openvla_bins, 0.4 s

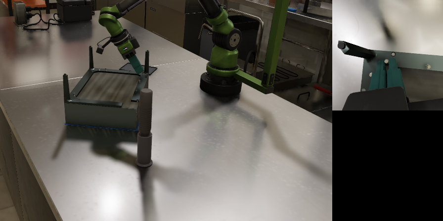R -100 -153 1405, 45 76 47, 18 44 -88, 6. Camera 604, 5 -89 -44

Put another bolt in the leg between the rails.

128 132 131 128 128 128 0
